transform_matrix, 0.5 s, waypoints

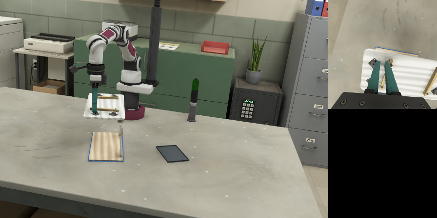R 529 3 207, 0 0 -100, -92 -40 1, 13. Camera 1778 473 669, -94 -15 -32, -19 98 9
matrix: 0.396 -0.918 -0.004 0.529 -0.918 -0.396 -0.004 0.003 0.002 0.005 -1.000 0.207; gripper: 0.013

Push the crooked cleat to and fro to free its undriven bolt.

matrix: 0.404 -0.915 0.000 0.530 -0.915 -0.404 0.004 0.003 -0.004 -0.001 -1.000 0.206; gripper: 0.020
